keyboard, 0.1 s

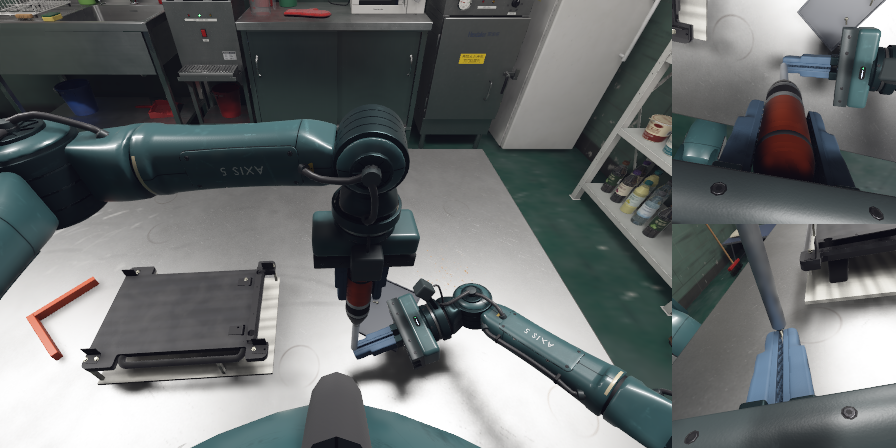R 42 542 250, -93 26 -25, -26 0 97, 2. L 31 357 247, 0 100 0, 100 0 3, 34. Base. Head 0 44. Camera 1376, 0 69 72, 100 0 0

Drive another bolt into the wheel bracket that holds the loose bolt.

R> z2 L> f1 x10
